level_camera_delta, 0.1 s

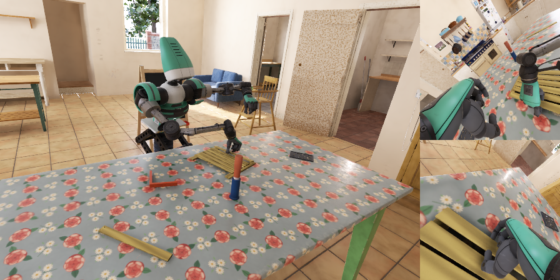R 174 656 1376, -10 99 -13, 65 16 74, 15, tips 17 26 107, 17 67 107, 7 45 63, -10 43 56, -22 41 51. L 271 416 1465, 5 96 -26, -20 27 94, 25, tips 16 -19 106, 17 -74 107, 6 -43 74, -10 -40 66, -21 -39 60. Base. Camera 1424, 2 38 92, 100 -6 0

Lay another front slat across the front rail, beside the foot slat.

R500501499500500500486t500504498i501494498m500500500r500500500l500500501 L500500500500500500499t500500500i500500500m500500500l500500499
